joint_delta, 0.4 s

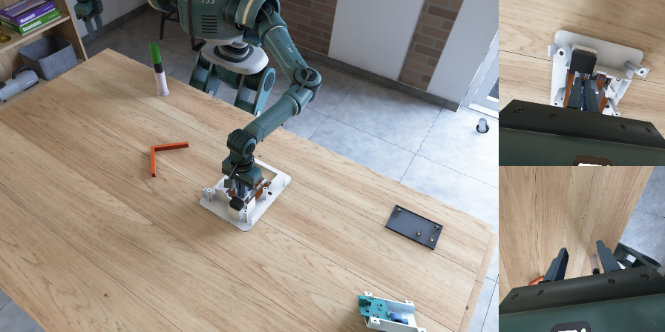R joints 123 76 -102 126 -71 102 116, 329 -310 266, -1 0 -100, -90 -43 0, 52. L joints 66 61 -67 70 -102 88 7, 508 472 75, 1 1 -100, -1 -100 -1, 4. Torso joints 341. Base. Camera 1103 913 1027, -55 -38 -75, -57 82 0

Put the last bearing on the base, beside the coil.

L499500500500500499500515 B500500500
